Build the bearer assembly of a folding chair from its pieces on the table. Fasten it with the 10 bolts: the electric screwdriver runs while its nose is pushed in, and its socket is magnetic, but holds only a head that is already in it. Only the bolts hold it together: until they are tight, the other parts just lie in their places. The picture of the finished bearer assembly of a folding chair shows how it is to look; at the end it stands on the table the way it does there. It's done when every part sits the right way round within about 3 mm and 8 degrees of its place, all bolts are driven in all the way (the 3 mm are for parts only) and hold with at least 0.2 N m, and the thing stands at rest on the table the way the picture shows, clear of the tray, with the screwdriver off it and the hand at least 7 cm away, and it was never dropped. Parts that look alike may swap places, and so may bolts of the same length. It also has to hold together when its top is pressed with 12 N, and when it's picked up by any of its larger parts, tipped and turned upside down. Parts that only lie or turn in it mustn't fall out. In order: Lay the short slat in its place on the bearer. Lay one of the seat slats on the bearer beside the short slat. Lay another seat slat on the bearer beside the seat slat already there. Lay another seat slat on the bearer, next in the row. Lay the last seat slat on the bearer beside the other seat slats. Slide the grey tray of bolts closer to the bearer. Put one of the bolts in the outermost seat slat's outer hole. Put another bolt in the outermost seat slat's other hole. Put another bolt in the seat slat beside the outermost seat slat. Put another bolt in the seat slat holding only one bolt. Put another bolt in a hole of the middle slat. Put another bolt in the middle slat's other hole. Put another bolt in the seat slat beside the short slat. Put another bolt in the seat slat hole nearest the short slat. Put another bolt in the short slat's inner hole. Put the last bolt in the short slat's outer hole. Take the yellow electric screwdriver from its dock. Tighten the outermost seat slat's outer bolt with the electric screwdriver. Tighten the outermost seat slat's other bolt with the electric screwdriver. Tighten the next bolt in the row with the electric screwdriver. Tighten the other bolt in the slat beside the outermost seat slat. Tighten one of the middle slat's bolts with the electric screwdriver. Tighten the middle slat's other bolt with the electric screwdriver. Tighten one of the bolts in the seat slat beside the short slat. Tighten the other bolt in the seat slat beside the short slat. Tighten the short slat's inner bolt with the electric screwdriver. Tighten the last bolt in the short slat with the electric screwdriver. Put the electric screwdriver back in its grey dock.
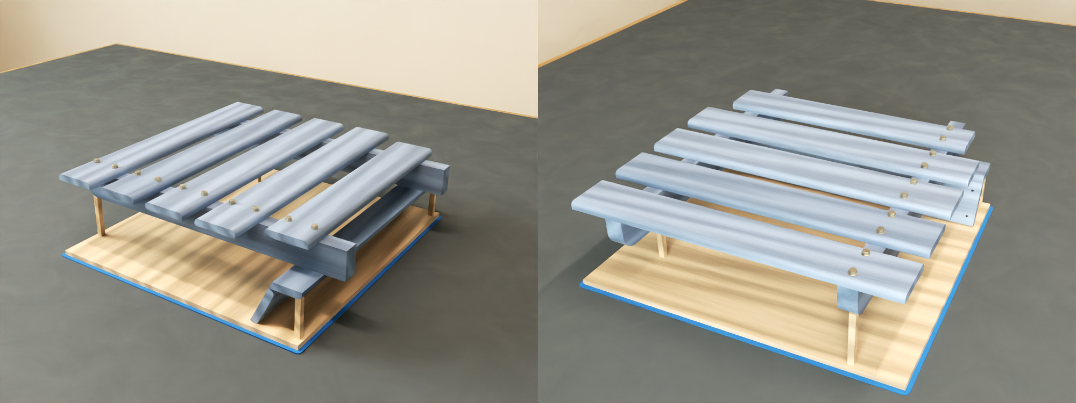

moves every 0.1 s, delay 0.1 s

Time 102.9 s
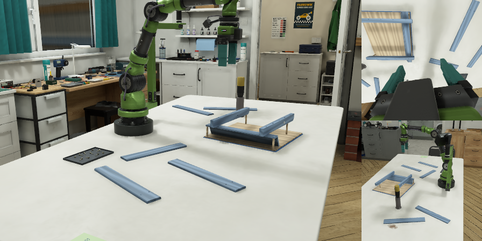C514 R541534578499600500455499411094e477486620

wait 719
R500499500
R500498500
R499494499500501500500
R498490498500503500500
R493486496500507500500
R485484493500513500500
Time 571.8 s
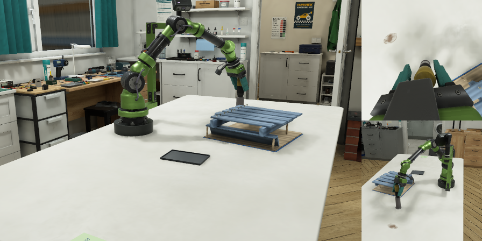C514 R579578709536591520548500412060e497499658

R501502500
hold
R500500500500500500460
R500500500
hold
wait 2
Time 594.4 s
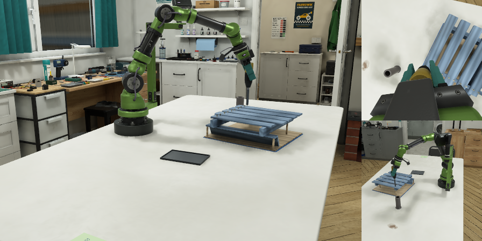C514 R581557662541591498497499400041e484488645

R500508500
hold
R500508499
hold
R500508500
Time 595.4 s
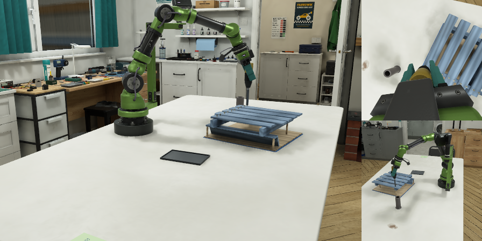C514 R581558662541591498497499400041e484488645

R501508499
R500508499
R500508500
hold
hold
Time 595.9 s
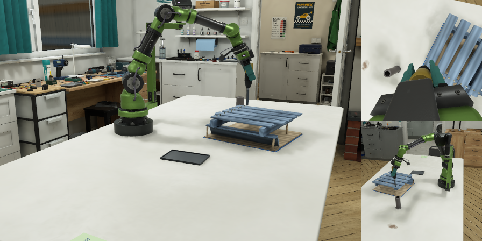C514 R581558662541591498497500400041e484488645

hold
hold
hold
R500508500
hold
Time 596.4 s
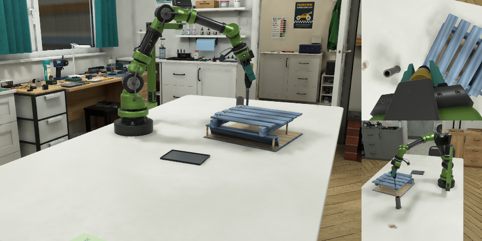C514 R581558662541591498497499400041e484488645

hold
hold
R500508499
hold
R500508500
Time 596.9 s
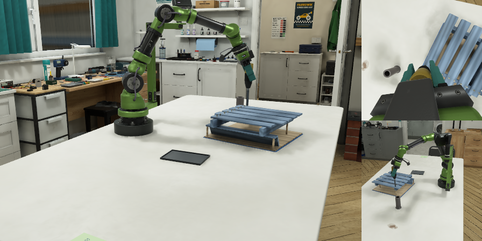C514 R581558662541591498497500400041e484488645

hold
hold
hold
hold
R500508500
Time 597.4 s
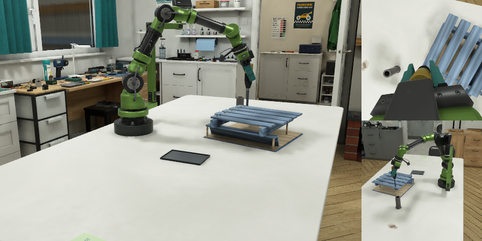C514 R581558662541591498497499400041e484488645

hold
hold
hold
R500508500
hold
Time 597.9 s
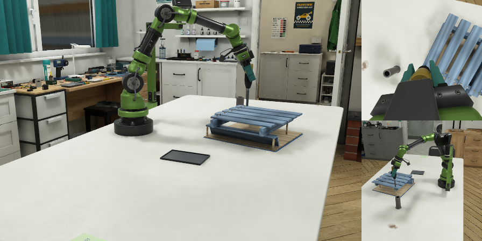C514 R581558662541591498497499400041e484488645

hold
hold
R500508500
R500509500
hold
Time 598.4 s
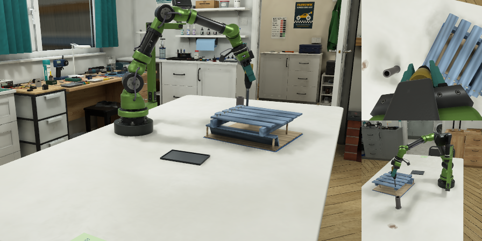C514 R581559662541591499498499400041e484488645

hold
hold
hold
hold
hold
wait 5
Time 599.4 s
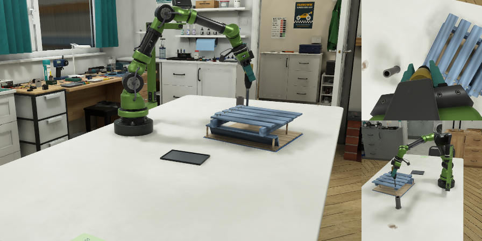C514 R581559662541591498497499400041e484488645

hold
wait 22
R500508500
R500506500
R501502500
R501495500
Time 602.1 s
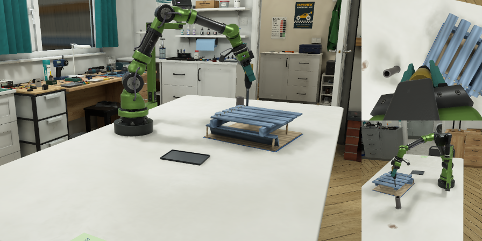C514 R581558662541591498497499400041e484488645

R500491498
R498489496
R495488492
R492493490
R492496489
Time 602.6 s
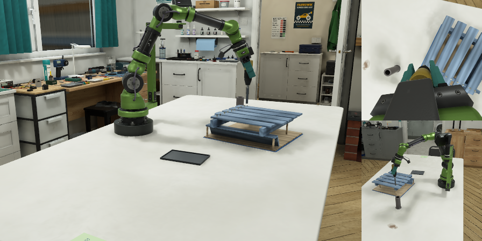C514 R579554659541591498497500400041e481486644

R494498491
R496500495
R498500498
hold
hold
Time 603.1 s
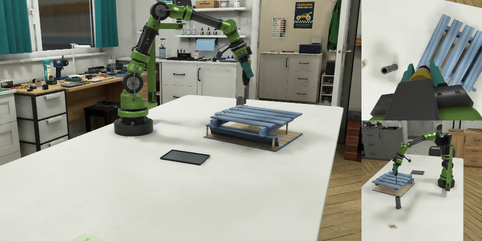C514 R577554656541591498497500400041e479485643

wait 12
R500501500
R499502501
R499503501
R499503501
hold
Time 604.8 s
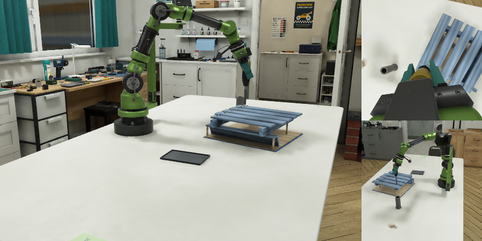C514 R577556656541591498497500400041e479485643

R500501500
R501501500
hold
R500502500
R499504500
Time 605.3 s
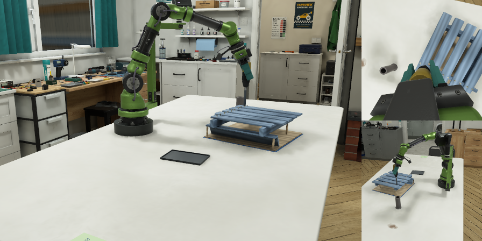C514 R577556657540591498497499400041e479485643

R499506500
R500507500
R500508500
hold
hold
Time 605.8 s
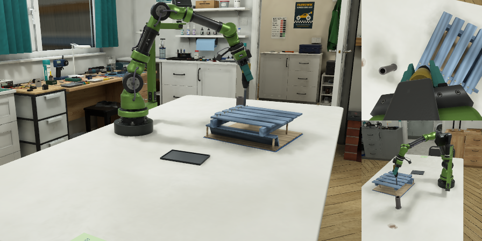C514 R577557656541591498497499400041e479485643

hold
hold
R500506500
hold
R500506500
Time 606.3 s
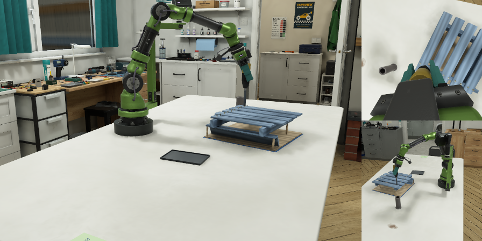C514 R577557656541591498497499400041e479485643

hold
R500507500
hold
hold
hold
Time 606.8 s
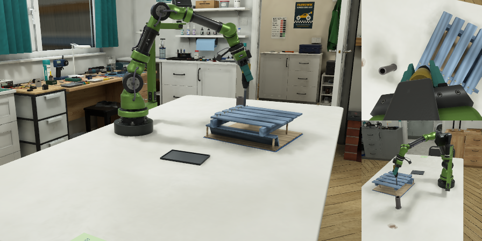C514 R577558656541591498497499400041e479485643

R500507499
hold
hold
hold
hold
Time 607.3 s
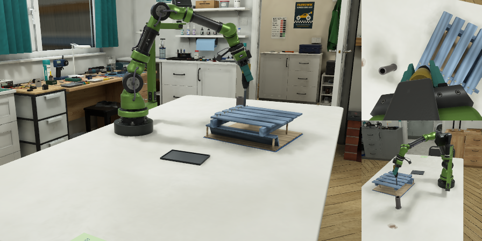C514 R577558656541591498497500400041e479485643

hold
R499507499
hold
hold
hold
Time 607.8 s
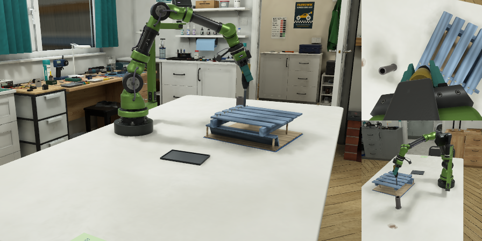C514 R577558656541591499497500400041e479485643

R500508499
hold
hold
hold
R501507499
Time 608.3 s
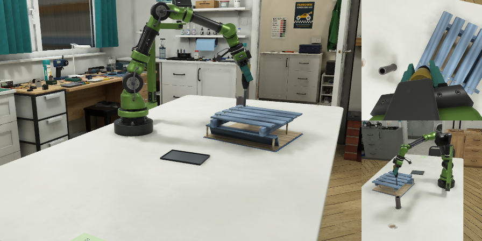C514 R577558656541591499497500400041e479485643

hold
R500507500
hold
hold
hold
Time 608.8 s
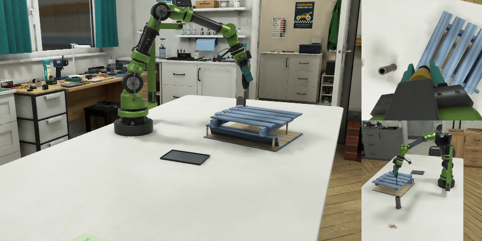C514 R577558656541591498497500400041e480486643

R500507499
hold
hold
R500507500
hold
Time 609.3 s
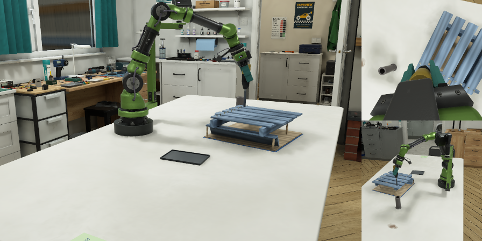C514 R577558656541591499497500400041e480486643

hold
R500507499
hold
hold
hold
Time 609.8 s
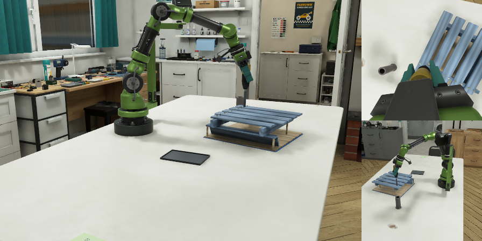C514 R577558656541591499497500400041e480486643

hold
hold
hold
R500507499
hold
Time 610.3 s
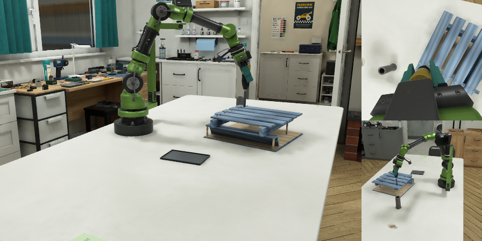C514 R577559656541591499497500400041e480486643

hold
hold
hold
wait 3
R500506500
R500504500
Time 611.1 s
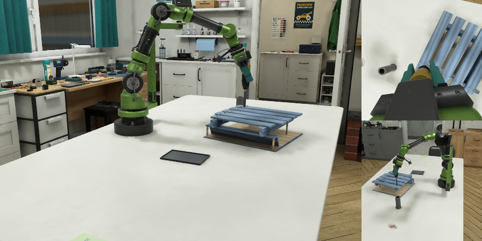C514 R577559656541591498497500400041e480486643

R500501499
R500495499
R500491498
R499488497
R498486495
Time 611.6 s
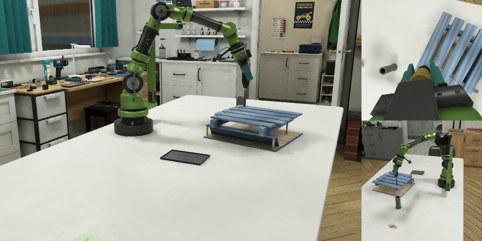C514 R577555656541591498497500400041e479485642

R495492492
R492497489
R491499489
R493500491
R496501493
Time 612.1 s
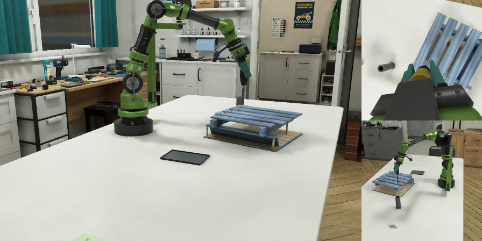C514 R573553651541591498497500400041e475483641

R497501496
hold
R500499500
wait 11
R499500500
R498501500
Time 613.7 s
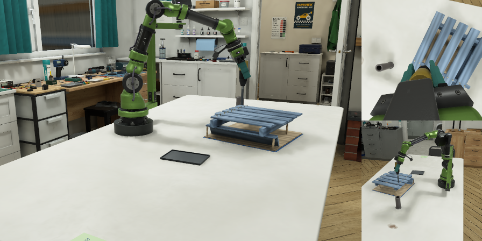C514 R573554650541591498497500400041e474483640

R498501500
R498502500
R498502500
R499502500
R499502501
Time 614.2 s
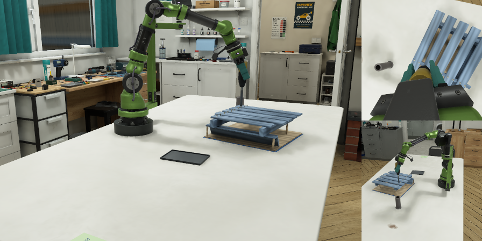C514 R572555650541591498497500400041e474483640

R499502501
R499503500
hold
R500503499
R500505499
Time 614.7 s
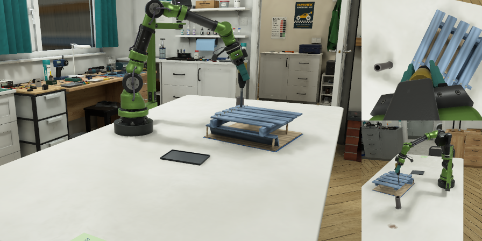C514 R572556650541591498497500400041e474483640

R500507499
R500508500
R500508499
R499507499
R499507499
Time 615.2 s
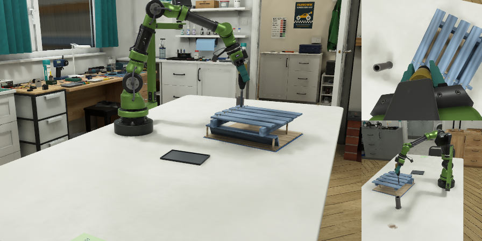C514 R572557650541591499497500400041e474483640

hold
hold
hold
hold
R500507500
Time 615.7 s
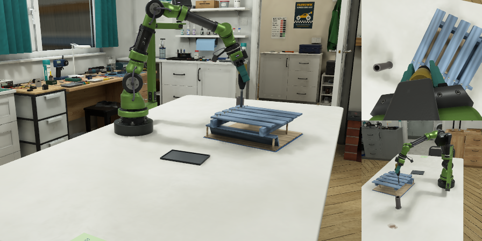C514 R572557650541591499497500400041e474483640

hold
hold
hold
hold
R499507500
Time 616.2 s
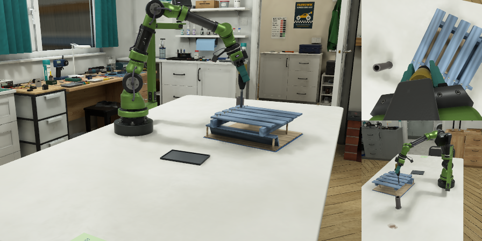C514 R572558650541591498497500400041e474483640

hold
hold
R500507500
hold
R499507501
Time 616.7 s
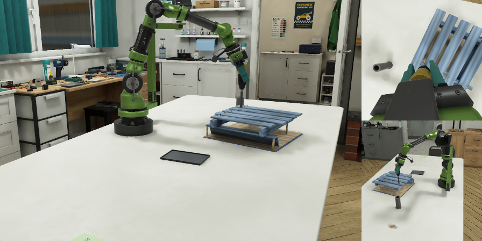C514 R572558650541591498497500400041e474483640

hold
R499507500
hold
hold
hold
